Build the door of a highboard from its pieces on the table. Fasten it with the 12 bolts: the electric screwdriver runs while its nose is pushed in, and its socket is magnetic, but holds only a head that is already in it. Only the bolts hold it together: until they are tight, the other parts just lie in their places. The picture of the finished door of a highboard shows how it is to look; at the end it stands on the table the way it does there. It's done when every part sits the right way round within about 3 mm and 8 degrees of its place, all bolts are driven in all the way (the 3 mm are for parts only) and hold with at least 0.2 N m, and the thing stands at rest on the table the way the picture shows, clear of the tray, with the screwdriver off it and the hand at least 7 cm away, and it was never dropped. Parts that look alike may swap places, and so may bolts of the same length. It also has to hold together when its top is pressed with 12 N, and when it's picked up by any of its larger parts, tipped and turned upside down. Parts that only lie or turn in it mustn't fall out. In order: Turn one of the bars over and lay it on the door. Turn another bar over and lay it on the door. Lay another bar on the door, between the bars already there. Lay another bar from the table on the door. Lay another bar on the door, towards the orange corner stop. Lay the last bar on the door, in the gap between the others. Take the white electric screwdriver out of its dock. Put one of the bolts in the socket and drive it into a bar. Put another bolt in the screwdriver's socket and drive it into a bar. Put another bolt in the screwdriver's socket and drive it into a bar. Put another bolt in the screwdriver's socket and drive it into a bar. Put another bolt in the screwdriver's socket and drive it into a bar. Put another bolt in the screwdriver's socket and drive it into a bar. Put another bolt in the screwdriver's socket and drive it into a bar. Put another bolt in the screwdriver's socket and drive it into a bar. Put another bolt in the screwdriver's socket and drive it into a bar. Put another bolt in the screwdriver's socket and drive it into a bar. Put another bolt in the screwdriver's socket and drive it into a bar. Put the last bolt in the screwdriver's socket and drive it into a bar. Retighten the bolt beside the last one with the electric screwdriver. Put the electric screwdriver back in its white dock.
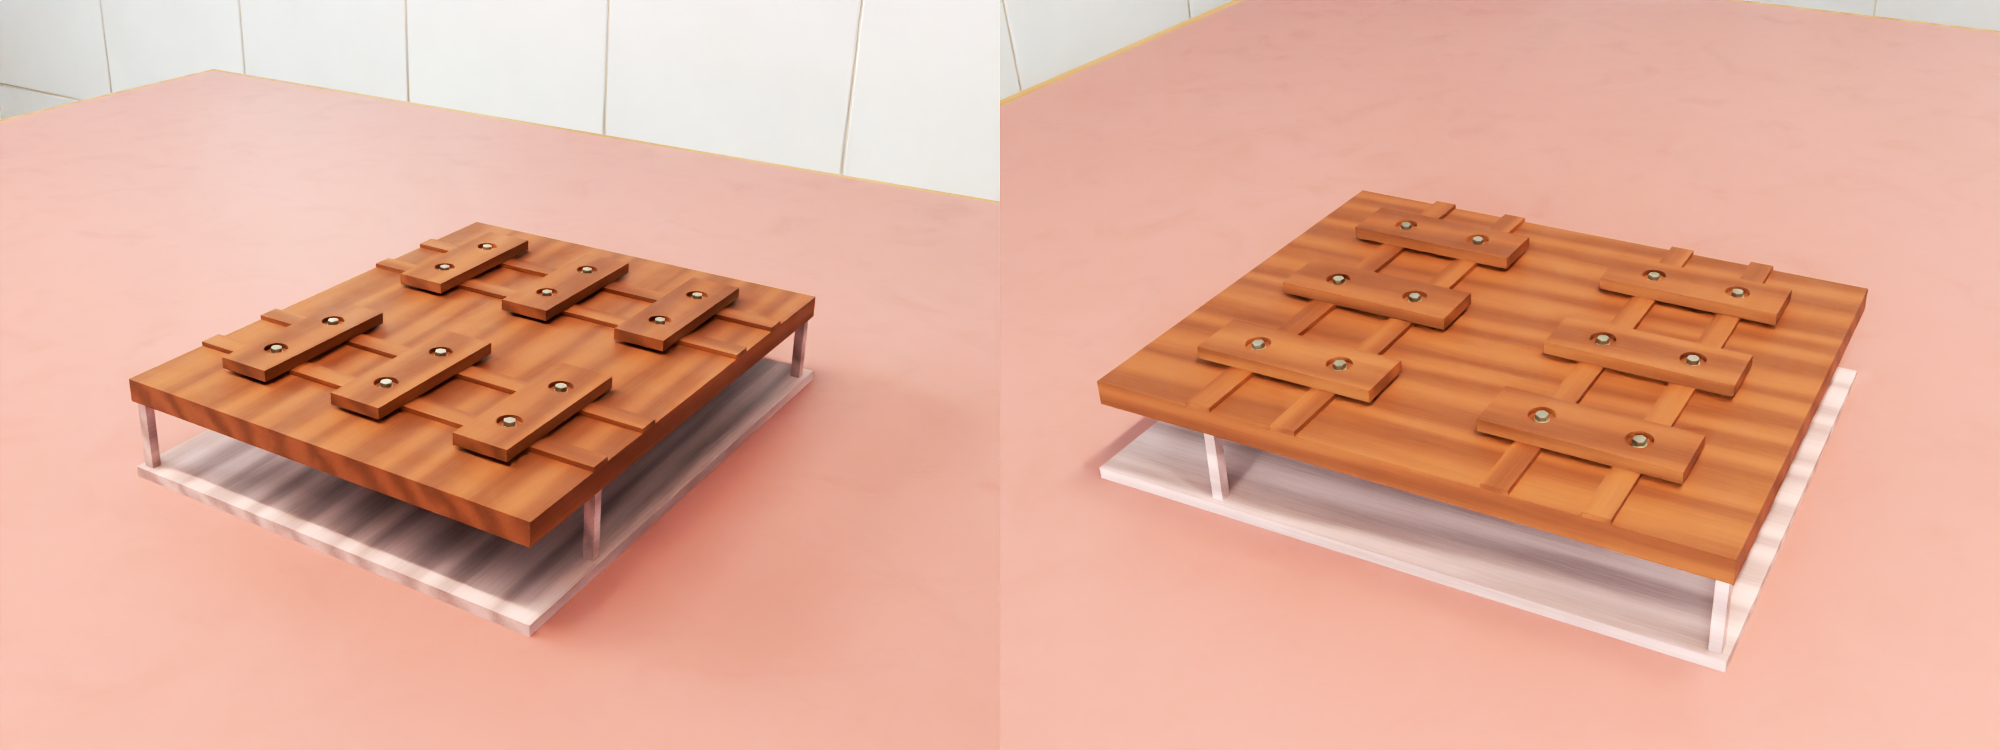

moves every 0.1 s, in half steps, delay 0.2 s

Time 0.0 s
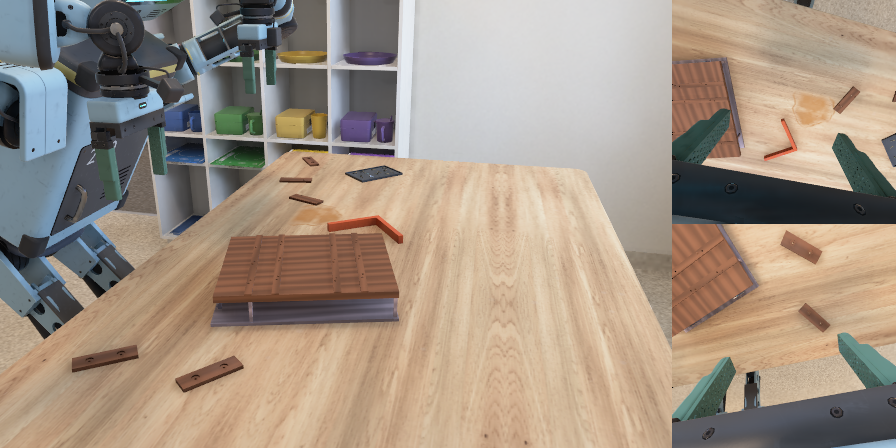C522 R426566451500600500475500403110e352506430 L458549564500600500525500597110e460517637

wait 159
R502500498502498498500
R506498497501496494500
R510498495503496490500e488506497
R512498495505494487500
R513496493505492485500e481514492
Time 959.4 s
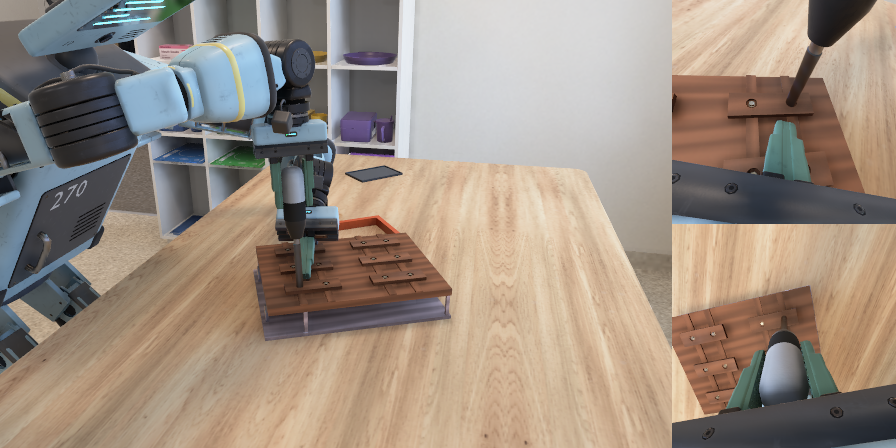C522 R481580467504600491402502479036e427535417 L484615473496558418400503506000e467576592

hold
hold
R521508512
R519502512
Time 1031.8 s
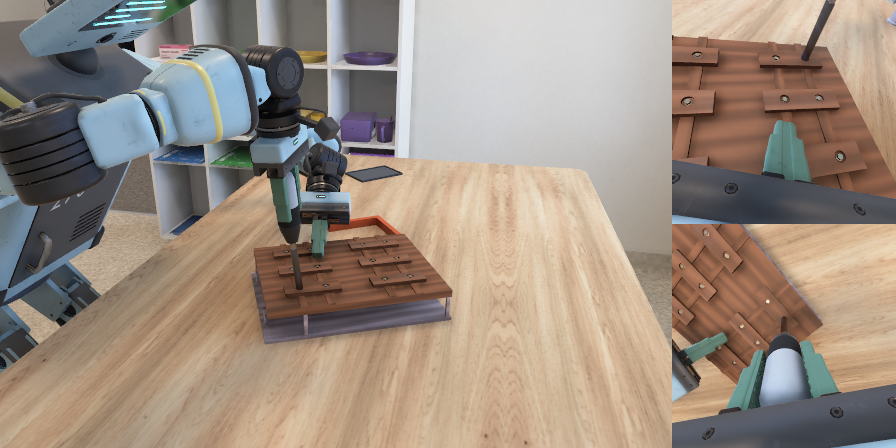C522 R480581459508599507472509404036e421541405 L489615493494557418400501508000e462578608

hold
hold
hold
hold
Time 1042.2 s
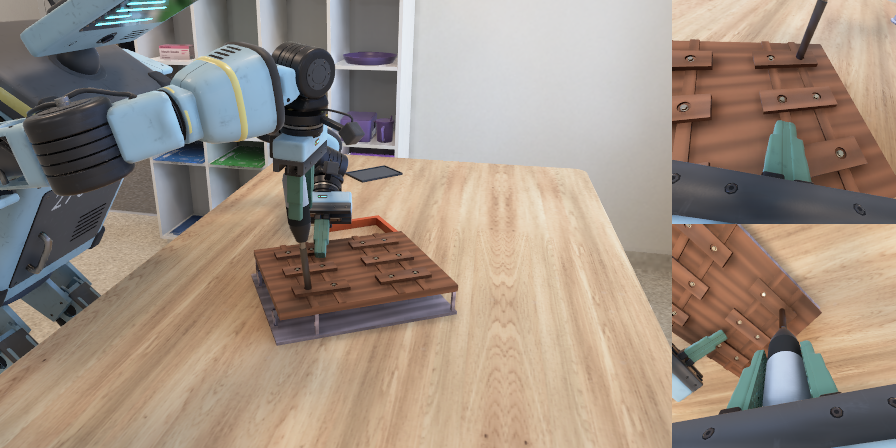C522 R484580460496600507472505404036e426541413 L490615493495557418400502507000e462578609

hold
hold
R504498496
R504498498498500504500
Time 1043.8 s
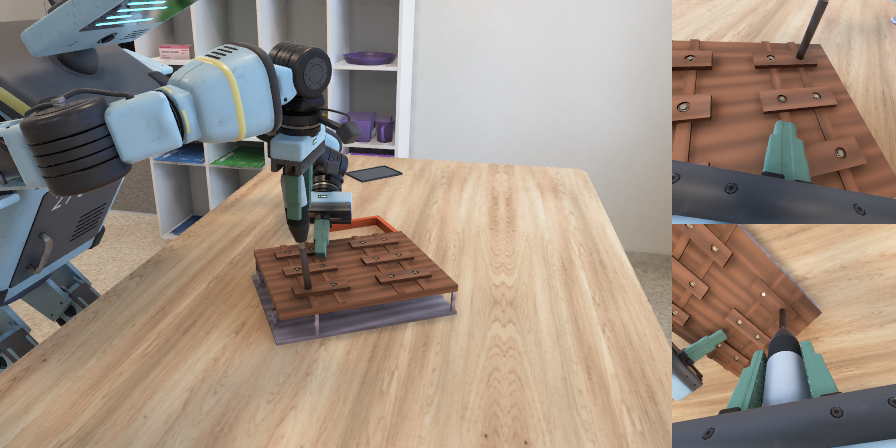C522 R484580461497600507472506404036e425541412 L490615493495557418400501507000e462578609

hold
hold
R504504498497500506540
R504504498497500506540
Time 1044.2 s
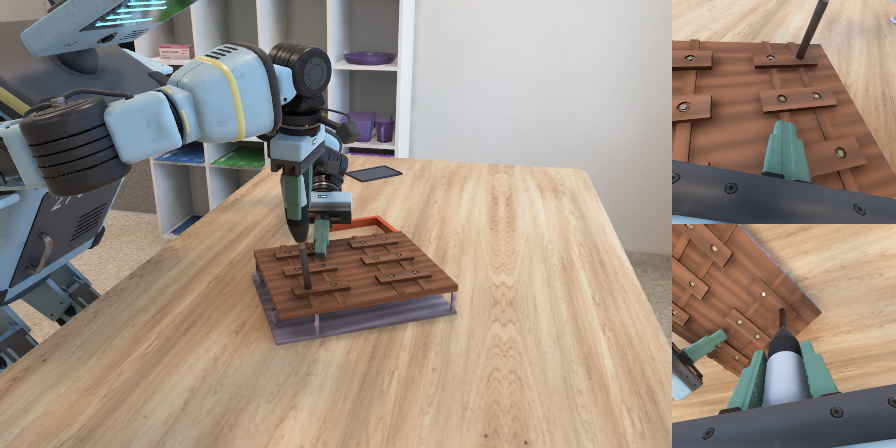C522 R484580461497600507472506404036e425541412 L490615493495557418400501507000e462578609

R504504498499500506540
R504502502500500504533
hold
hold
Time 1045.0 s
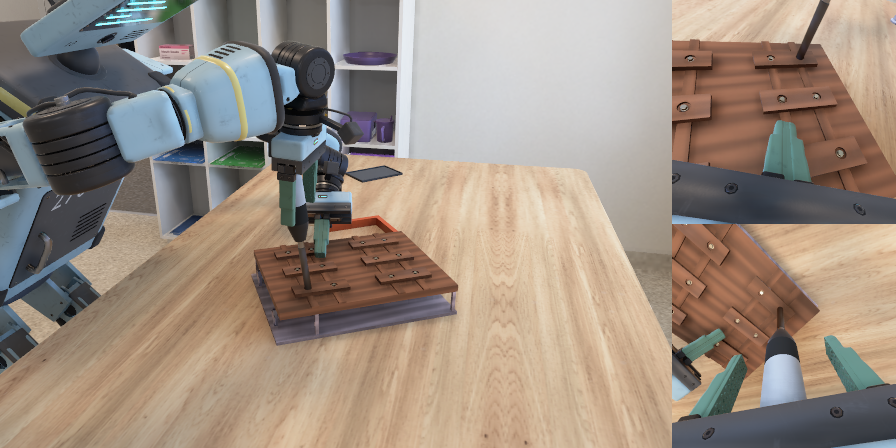C522 R484580460495600506471504404084e426541413 L490615493495557418400501507000e462578609

hold
hold
hold
hold
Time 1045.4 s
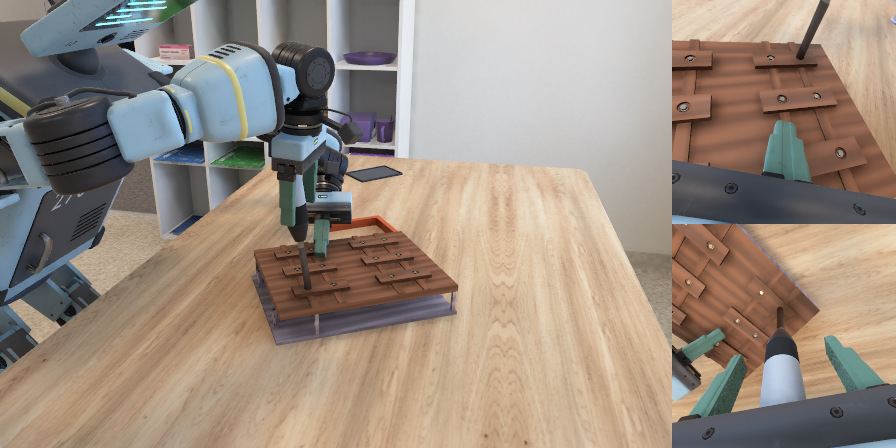C522 R483580460495600506471504404084e426541413 L490615493495557418400501507000e462578609

hold
hold
hold
hold
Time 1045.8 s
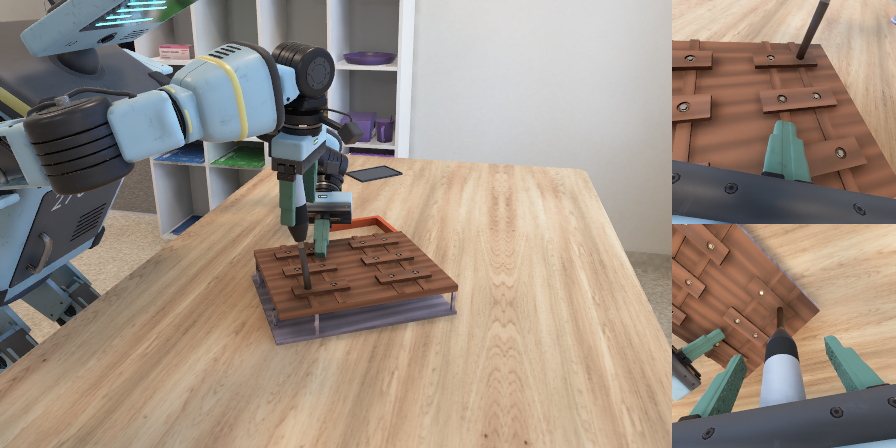C522 R483580460495600506471504404084e426541413 L490615493495557418400501507000e462578609

hold
hold
hold
hold
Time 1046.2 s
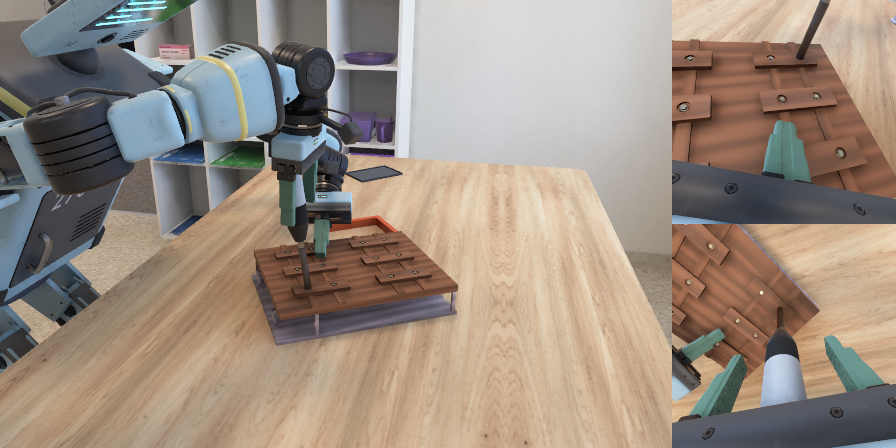C522 R483580460495600506471504404084e426541413 L490615493495557418400501507000e462578609

hold
hold
hold
hold
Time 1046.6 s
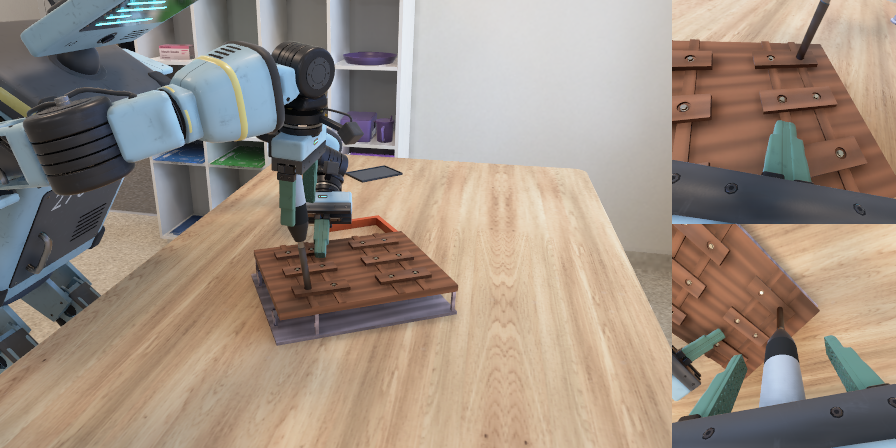C522 R483580460495600506471504404084e426541413 L490615493495557418400501507000e462578609

hold
hold
hold
hold
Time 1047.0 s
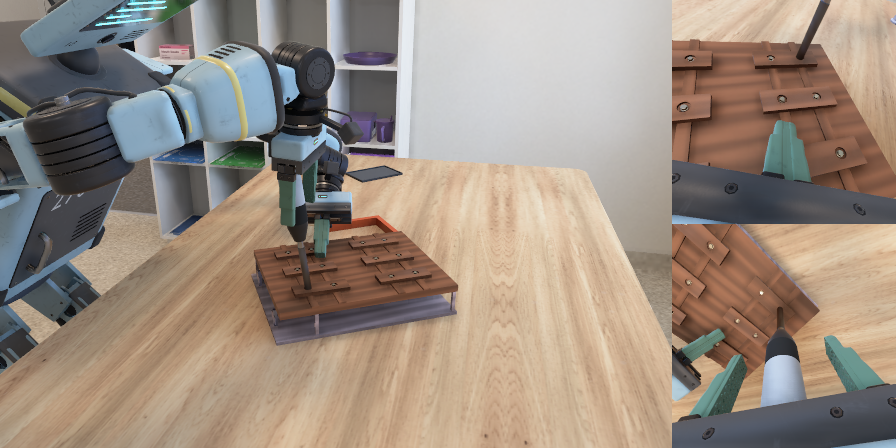C522 R483580460495600506471504404084e426541413 L490615493495557418400501507000e462578609

hold
hold
hold
hold
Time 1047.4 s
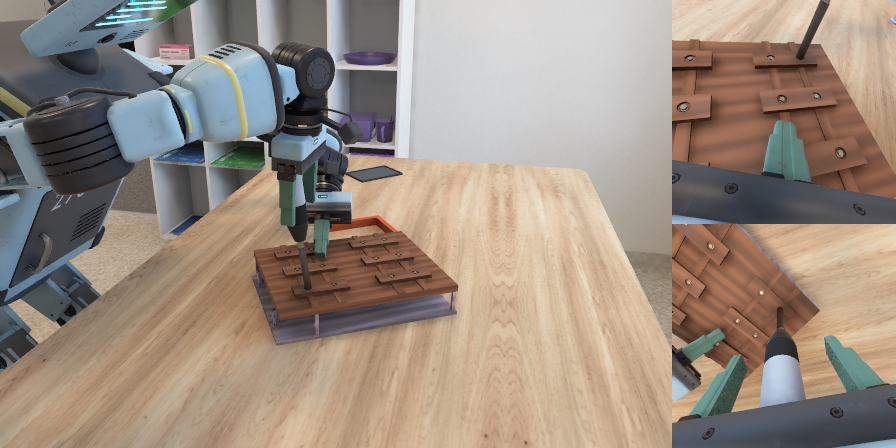C522 R483580460495600506471504404084e426541413 L490615493495557418400501507000e462578609

hold
hold
hold
hold
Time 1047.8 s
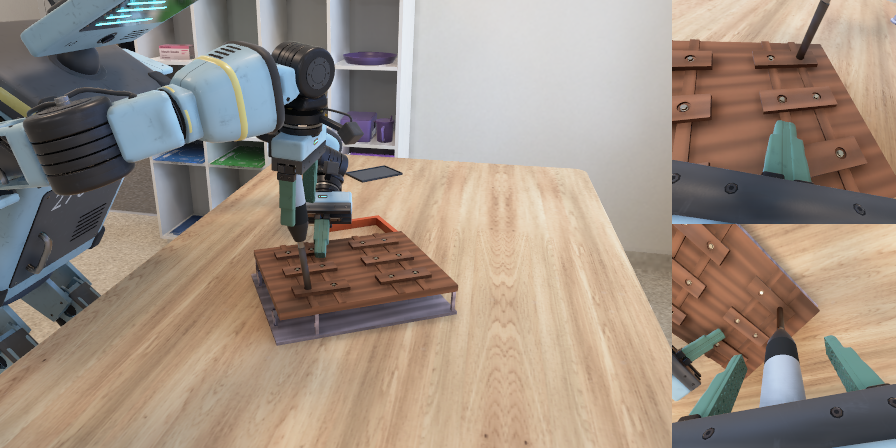C522 R483580460495600506471504404084e426541413 L490615493495557418400501507000e462578609

hold
hold
hold
hold
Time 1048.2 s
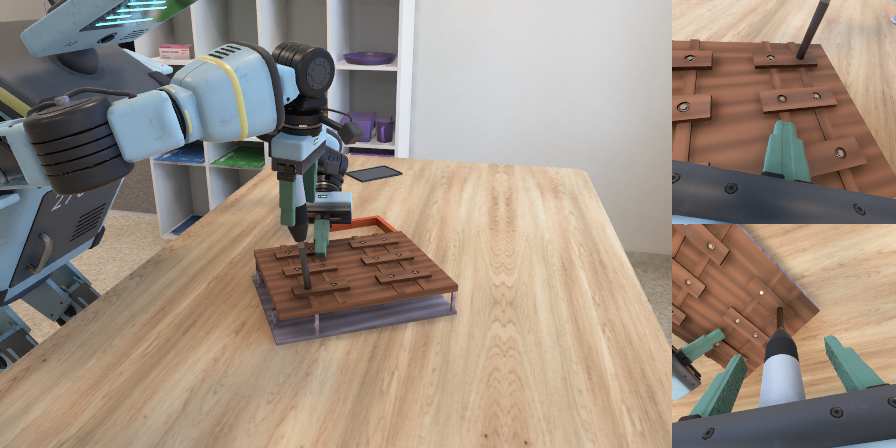C522 R483580460495600506471504404084e426541413 L490615493495557418400501507000e462578609

hold
hold
hold
hold
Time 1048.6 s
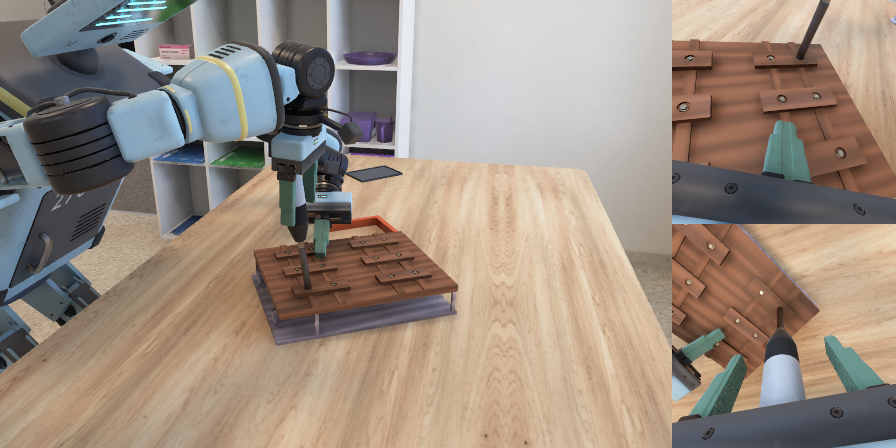C522 R483580460495600506471504404084e426541413 L490615493495557418400501507000e462578609

hold
hold
hold
hold
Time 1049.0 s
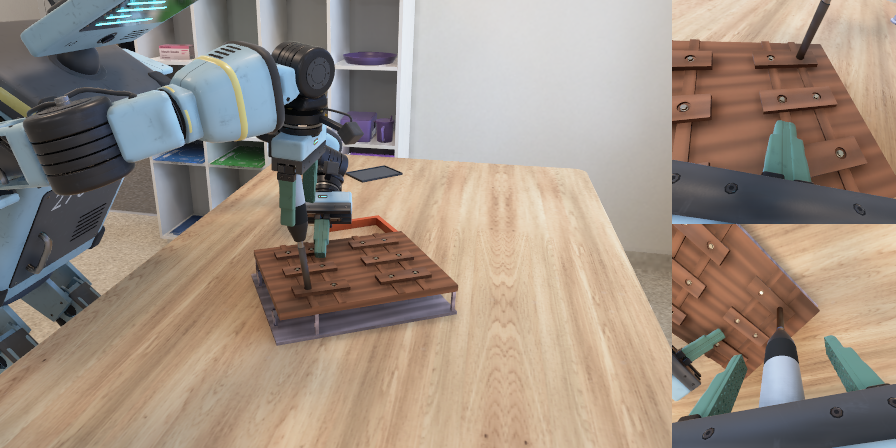C522 R483580460495600506471504404084e426541413 L490615493495557418400501507000e462578609

hold
hold
hold
hold
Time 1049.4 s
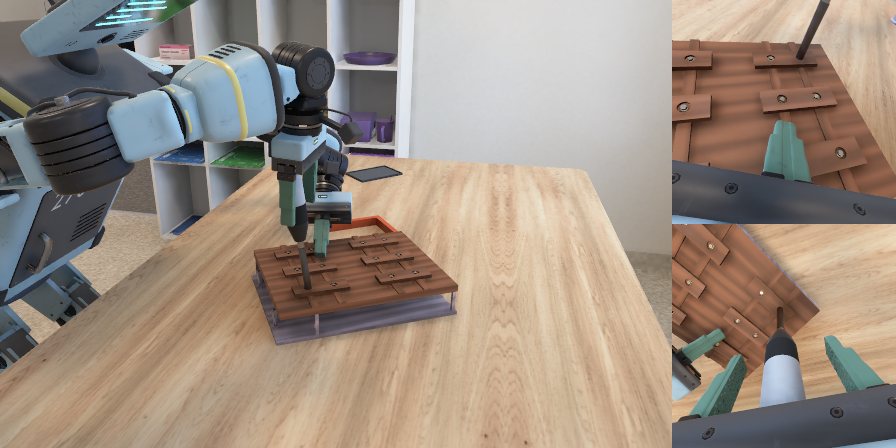C522 R483580460495600506471504404084e426541413 L490615493495557418400501507000e462578609

hold
hold
hold
hold
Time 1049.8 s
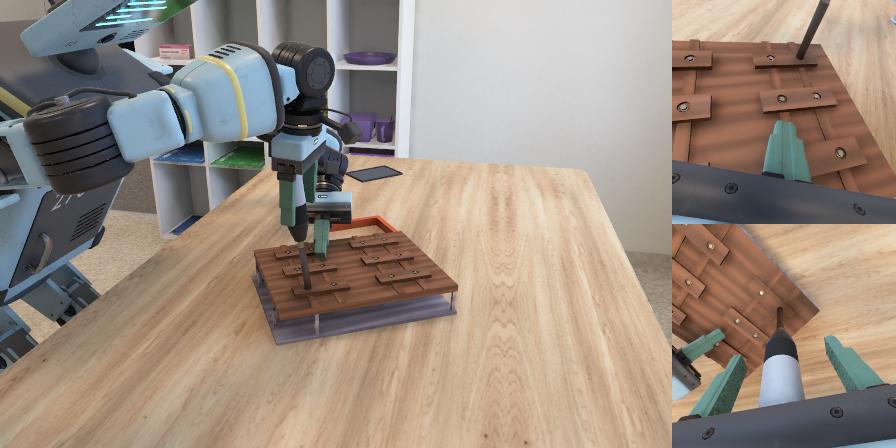C522 R483580460495600506471504404084e426541413 L490615493495557418400501507000e462578609

hold
hold
hold
hold
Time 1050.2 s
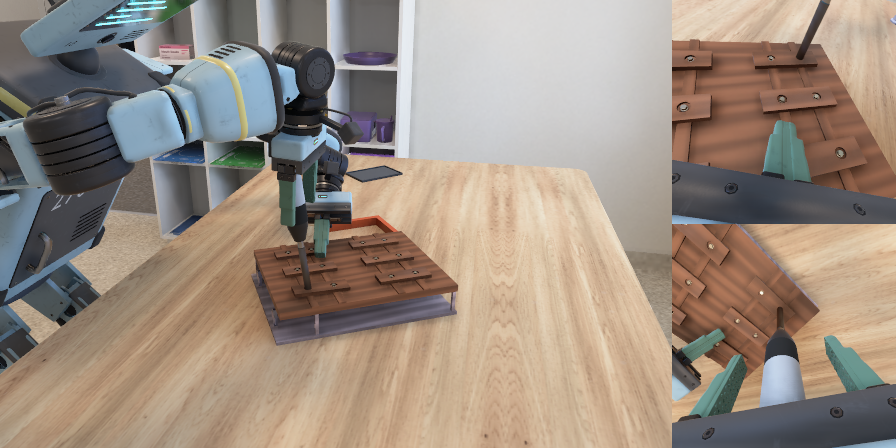C522 R483580460495600506471504404084e426541413 L490615493495557418400501507000e462578609

hold
hold
hold
hold
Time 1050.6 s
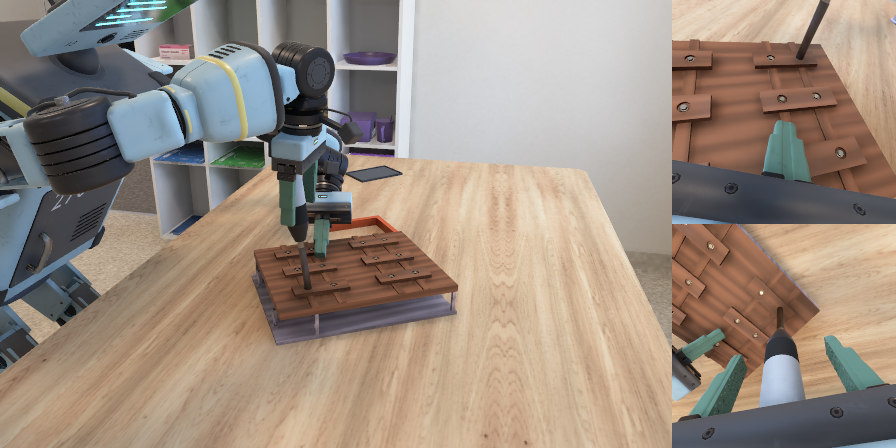C522 R483580460495600506471504404084e426541413 L490615493495557418400501507000e462578609

hold
hold
hold
hold
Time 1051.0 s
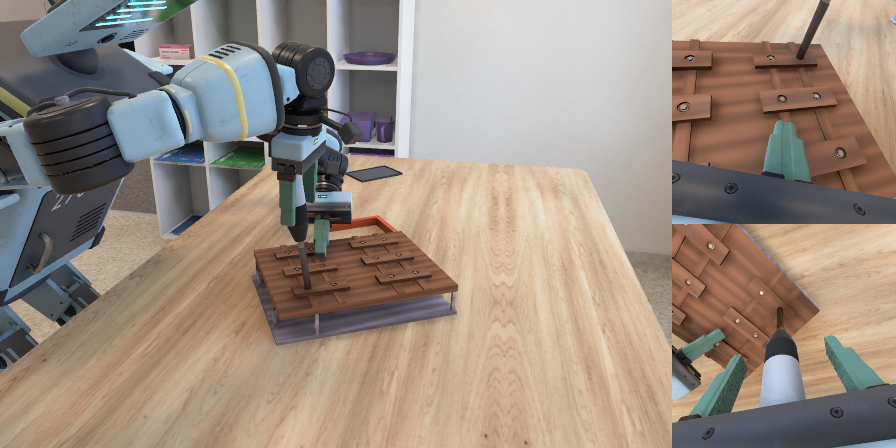C522 R483580460495600506471504404084e426541413 L490615493495557418400501507000e462578609

hold
hold
hold
hold
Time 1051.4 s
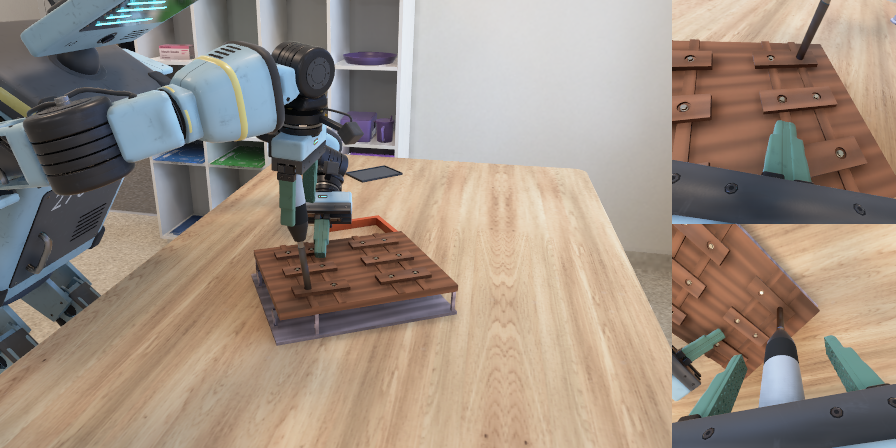C522 R483580460495600506471504404084e426541413 L490615493495557418400501507000e462578609

hold
hold
hold
hold
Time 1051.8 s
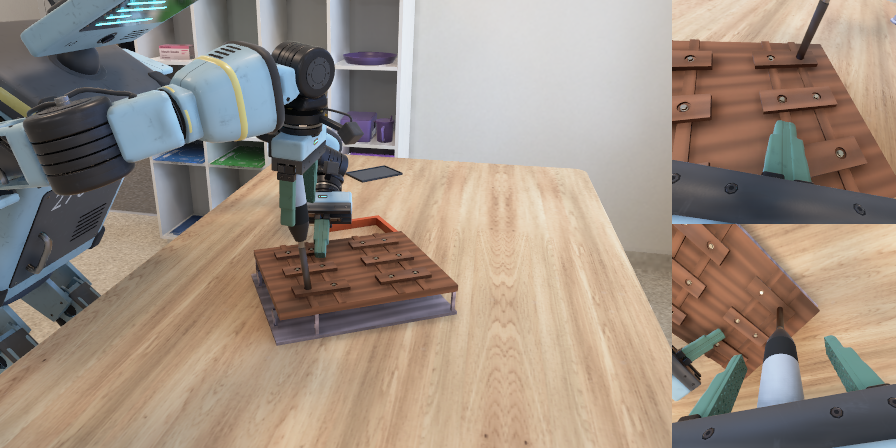C522 R483580460495600506471504404084e426541413 L490615493495557418400501507000e462578609

hold
hold
hold
hold
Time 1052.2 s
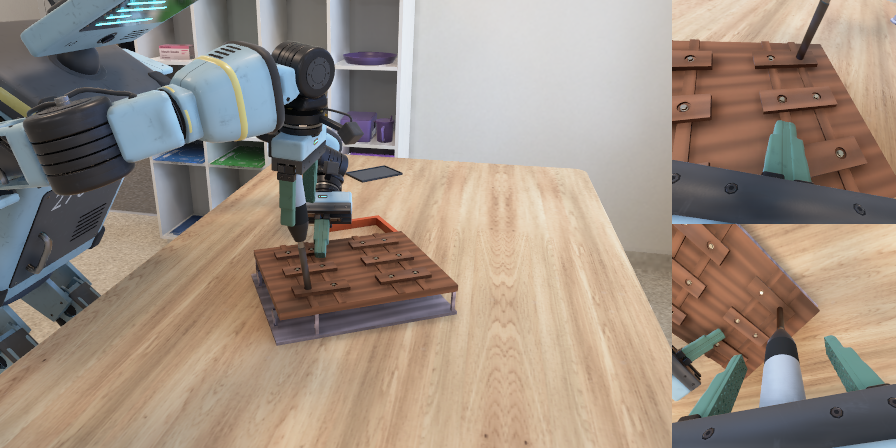C522 R483580460495600506471504404084e426541413 L490615493495557418400501507000e462578609

hold
hold
hold
hold
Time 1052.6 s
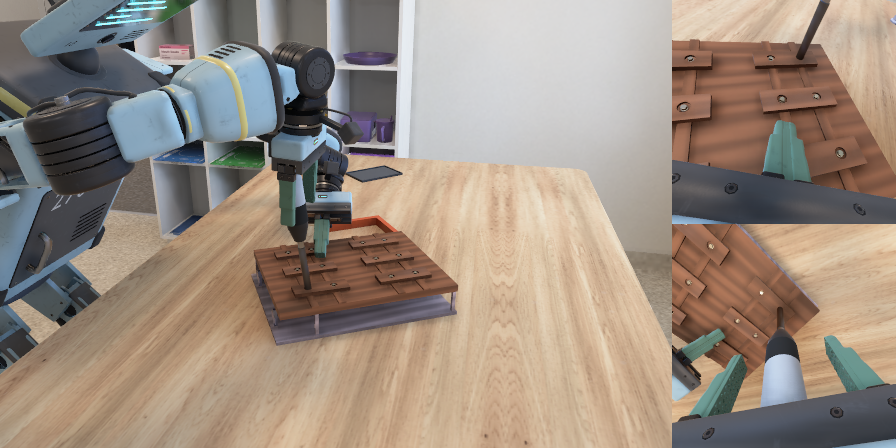C522 R483580460495600506471504404084e426541413 L490615493495557418400501507000e462578609

hold
hold
hold
hold
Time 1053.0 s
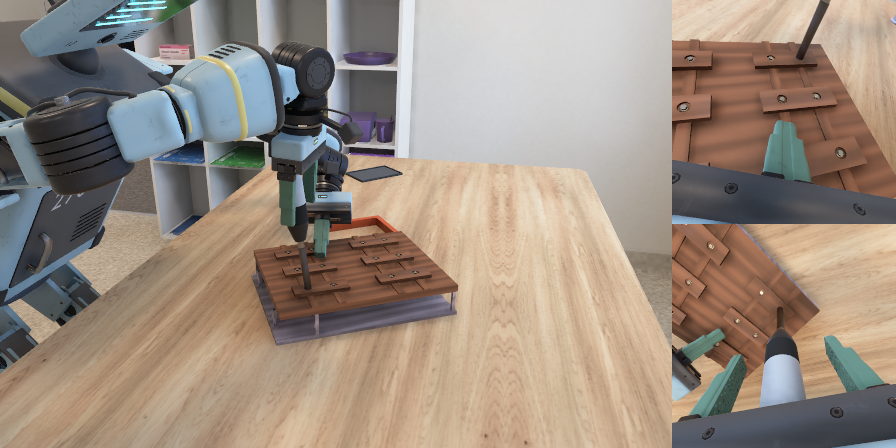C522 R483580460495600506471504404084e426541413 L490615493495557418400501507000e462578609

hold
hold
hold
hold
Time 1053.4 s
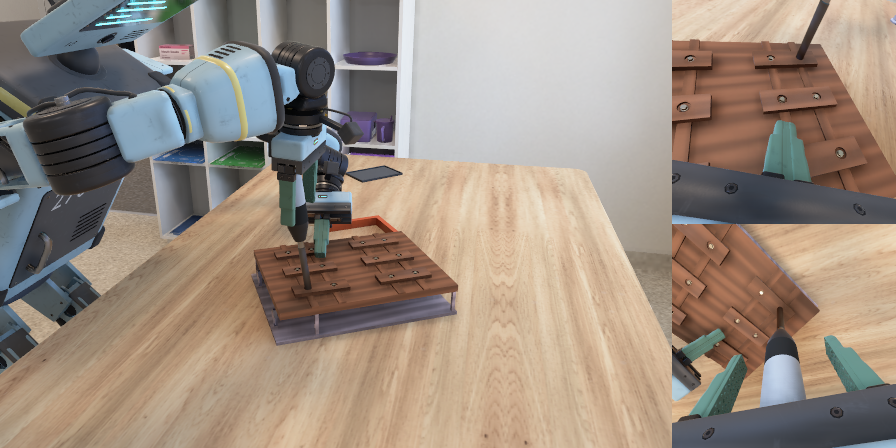C522 R483580460495600506471504404084e426541413 L490615493495557418400501507000e462578609

hold
hold
hold
hold
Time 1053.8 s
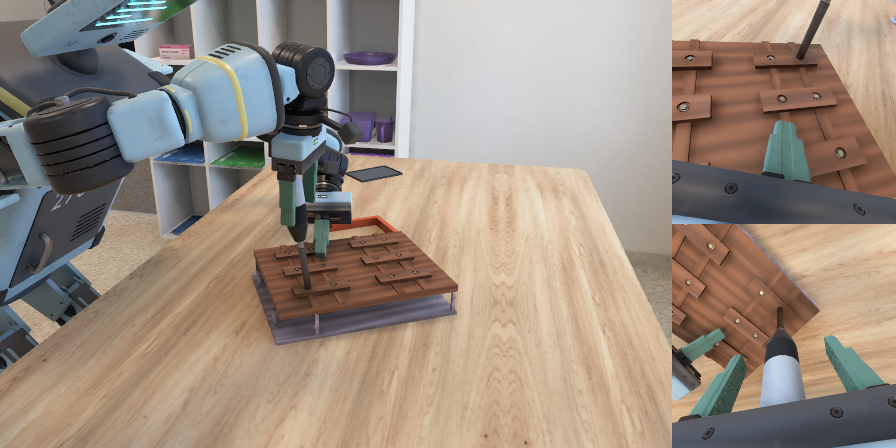C522 R483580460495600506471504404084e426541413 L490615493495557418400501507000e462578609

L493556511
L493544509
L495532509
L495518507514502503540
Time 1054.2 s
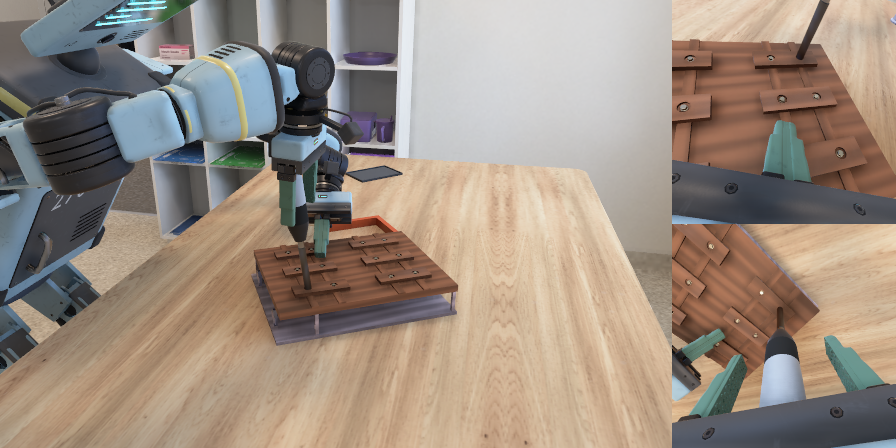C522 R484580460495600506471504404084e426541413 L490615493495557418400501507000e462577608

L495502507512502503540
L492486505508502501540
R498500500 L484476500508508497537
L492472503513510489500
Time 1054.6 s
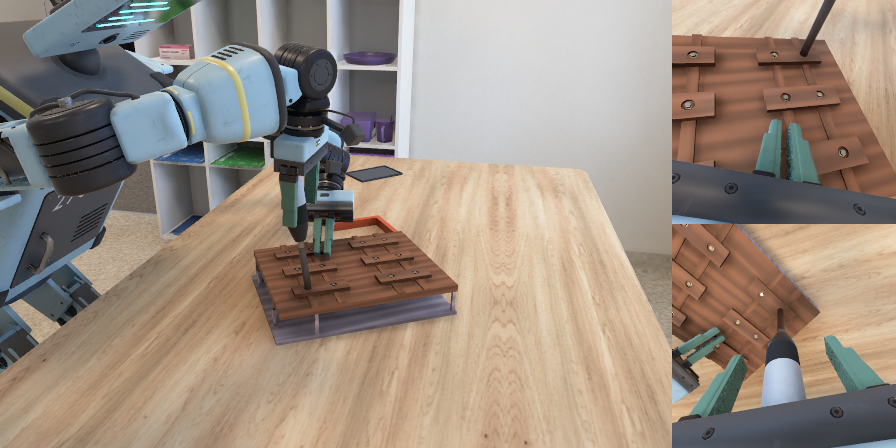C522 R485581460494600506471504404084e426541413 L491614494494561421400500507023e463575608

L492480503522520478500
L488492505531530467500
L485500508536538462500
L483504508538546462500
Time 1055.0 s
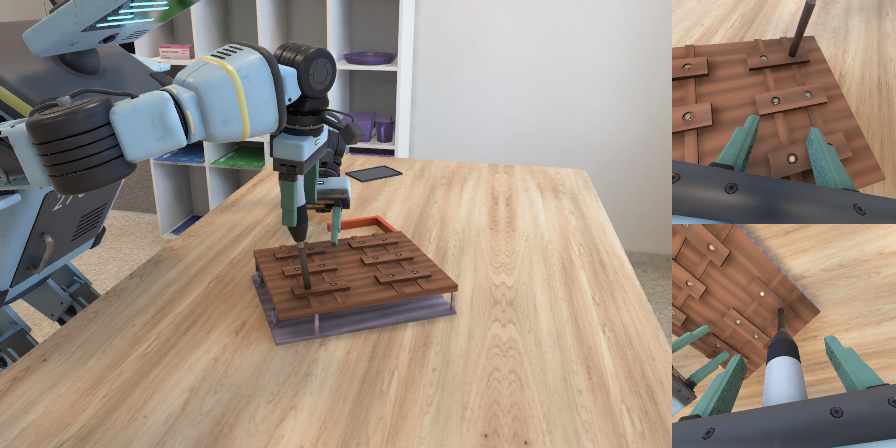C522 R484581460494600506471504404084e426541412 L488609495494571430402511519052e465567605

L485506508541550466500e517450448
L485504510543550469500
L485502510544552473500
L485502510542556478500
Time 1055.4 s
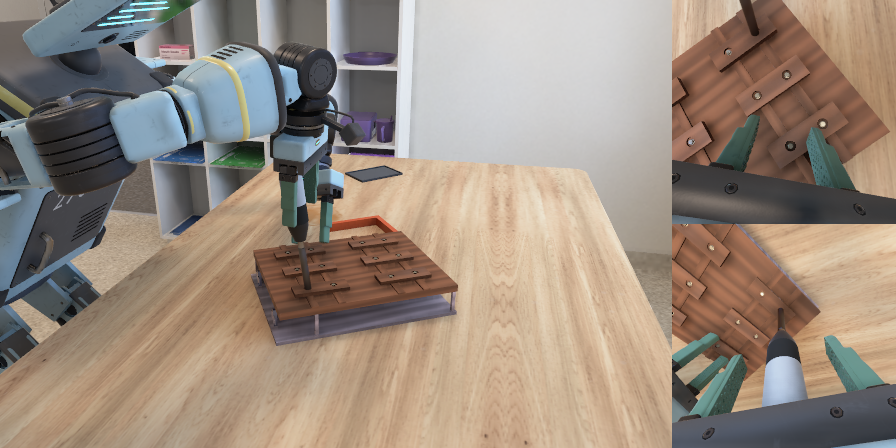C522 R484580460494600506471504404084e426541412 L485609496496590457421524557052e469557594

L485500510541554484500
L487500511537548488500
L489500507529538493500
L492500505520524498500
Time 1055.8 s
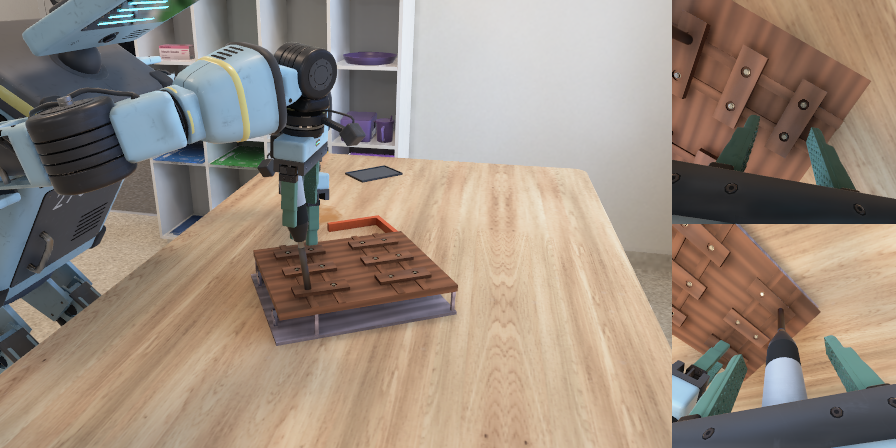C522 R484581460494600506471504404084e426541412 L482610499499599488455511589052e471550580

L496500502510512499500
hold
hold
L500500500500500500500
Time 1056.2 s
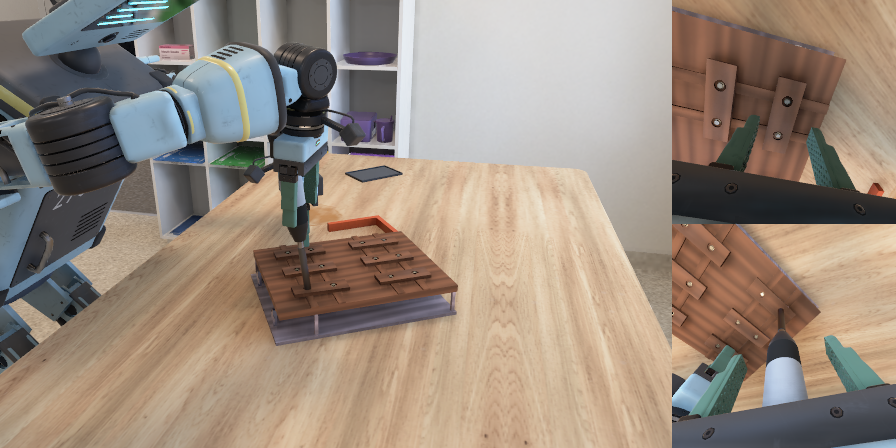C522 R484581460494600506471504404084e426541412 L480609500501600500470500596052e471548576

hold
hold
hold
hold
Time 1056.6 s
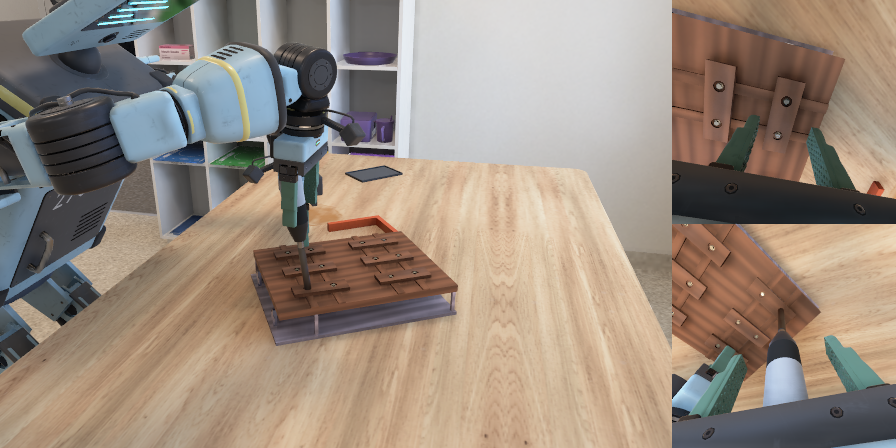C522 R484581460494600506471504404084e426541412 L480609500501600501470500596052e471548576

hold
hold
hold
hold
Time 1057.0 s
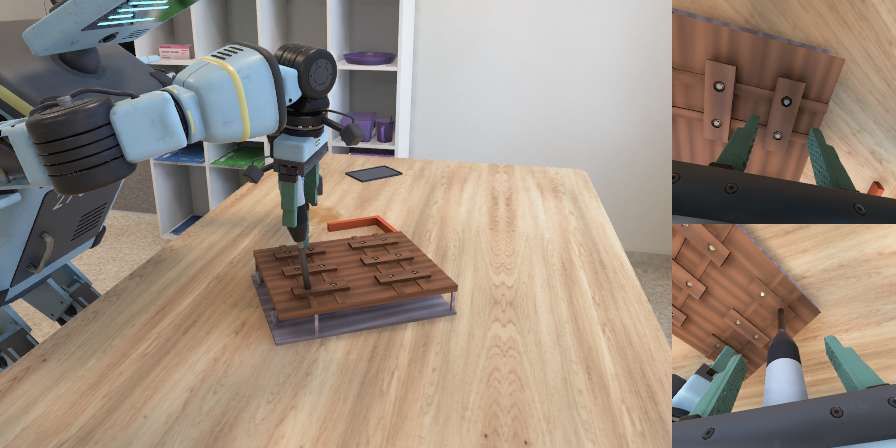C522 R484581460494600506471504404084e426541412 L480609500501600500470500596052e471548576

hold
hold
hold
hold
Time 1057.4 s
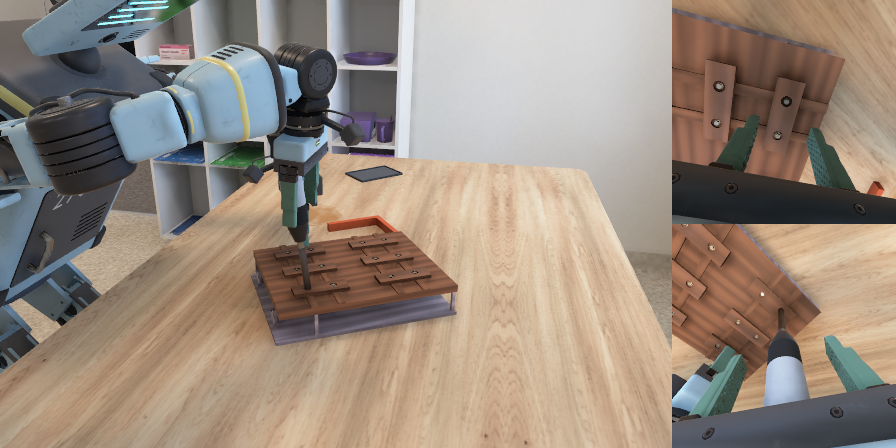C522 R484581460494600506471504404084e426541412 L480609500501600500470500596052e471548576

hold
hold
hold
hold
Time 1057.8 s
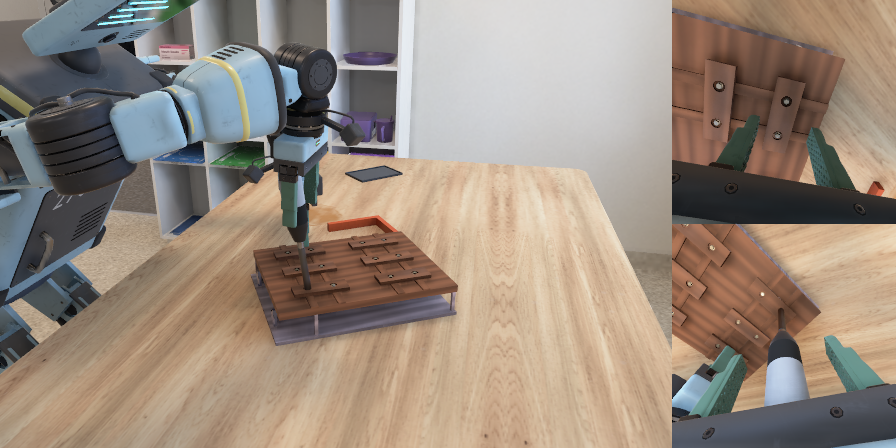C522 R484581460494600506471504404084e426541412 L480609500501600500470500596052e471548576

hold
hold
hold
hold
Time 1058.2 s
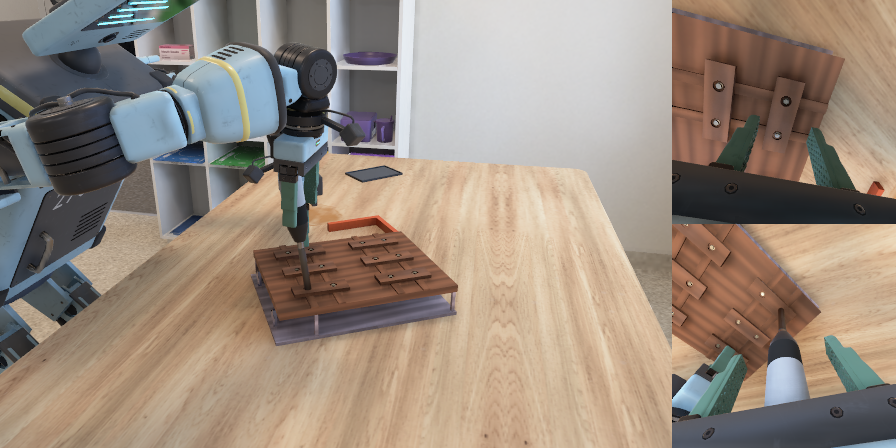C522 R484581460494600506471504404084e426541412 L480609500501600500470500596052e471548576

hold
hold
L500504500500500500494
L500512498
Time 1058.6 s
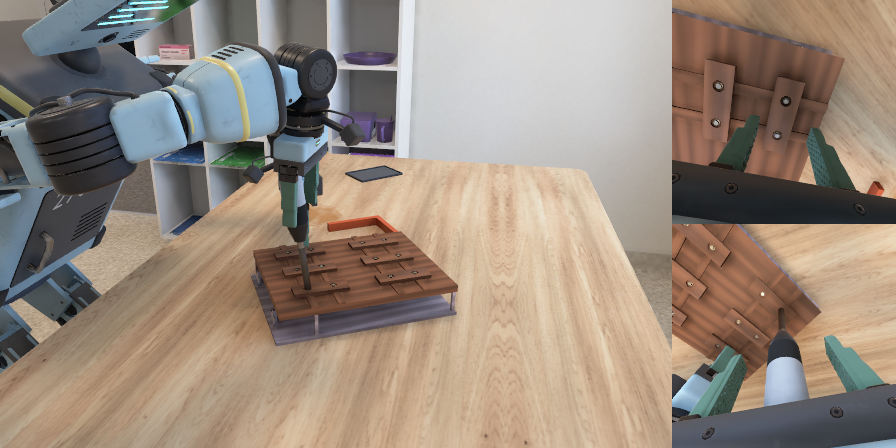C522 R484581460494600506471504404084e426541412 L480609500501600500470500596052e471548576

L500520496500502502500
L500522498
L502522498
L502516498
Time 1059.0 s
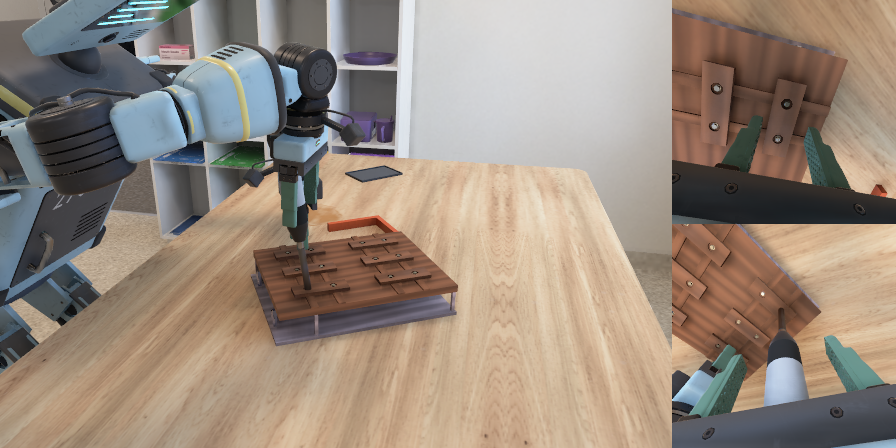C522 R484581460494600506471504404084e426541412 L480612499500600501471499596046e471550575

L500512500
L500512500
L500510500
hold
